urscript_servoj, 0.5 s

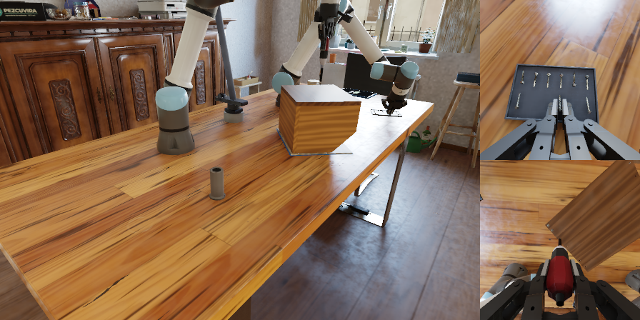R joints 49 21 61 81 90 45, 380 146 377, 0 -1 -100, 6 -100 1, 30. L joints -20 29 108 131 122 101, 579 601 30, -27 48 -84, 87 49 0, 6. Camera 989 -1130 489, -58 69 -43, 76 64 1
servoj([0.8500, 0.3638, 1.0611, 1.4168, 1.5751, 0.7861]) # right
rq_move(166) # right
servoj([-0.3432, 0.5148, 1.8902, 2.2933, 2.1368, 1.7714]) # left
rq_move(237) # left

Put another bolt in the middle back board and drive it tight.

servoj([0.8488, 0.3578, 1.0939, 1.4441, 1.5755, 0.7850]) # right
rq_move(195) # right
rq_move(254) # left
